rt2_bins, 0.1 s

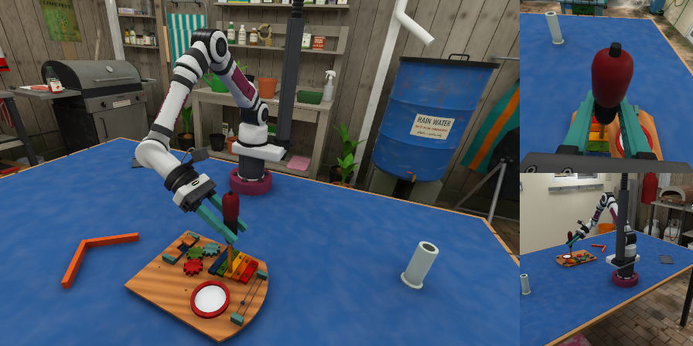R 439 139 153, 9 85 -51, 99 -11 -1, 29. Camera 786 292 485, -85 -28 -46, -34 94 7

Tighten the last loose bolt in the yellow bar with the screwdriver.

0 128 128 129 128 128 128 194
